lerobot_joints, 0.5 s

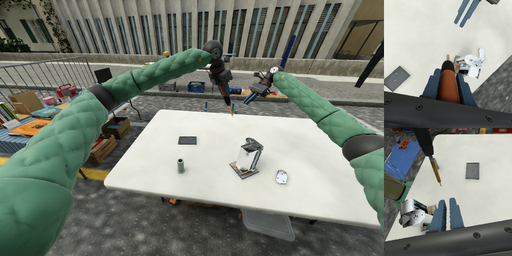R joints 78 35 -58 67 -63 102 -75, 920 -210 372, -30 64 -71, 91 42 -1, 8. L joints 94 26 -74 94 -88 81 19, 830 -68 451, 19 -40 -89, -77 -63 11, 29. Torso joints 661. Base. Camera 155 12 678, 82 12 -56, 14 -99 0
{"right_j1.pos": 78.5, "right_j2.pos": 34.8, "right_j3.pos": -58.0, "right_j4.pos": 67.5, "right_j5.pos": -63.2, "right_j6.pos": 101.8, "right_j7.pos": -75.2, "right_grip.pos": 8, "left_j1.pos": 93.6, "left_j2.pos": 25.9, "left_j3.pos": -73.8, "left_j4.pos": 93.9, "left_j5.pos": -87.8, "left_j6.pos": 80.9, "left_j7.pos": 19.3, "left_grip.pos": 27, "t1.pos": 661.1, "forward.pos": 0.0, "left.pos": 0.0, "turn_left.pos": 0.0}

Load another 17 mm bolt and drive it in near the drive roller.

{"right_j1.pos": 77.7, "right_j2.pos": 40.9, "right_j3.pos": -56.5, "right_j4.pos": 67.1, "right_j5.pos": -62.2, "right_j6.pos": 106.3, "right_j7.pos": -79.6, "right_grip.pos": 8, "left_j1.pos": 98.7, "left_j2.pos": 10.7, "left_j3.pos": -80.2, "left_j4.pos": 83.3, "left_j5.pos": -84.8, "left_j6.pos": 93.2, "left_j7.pos": 47.5, "left_grip.pos": 0, "t1.pos": 661.2, "forward.pos": 0.0, "left.pos": 0.0, "turn_left.pos": 0.0}
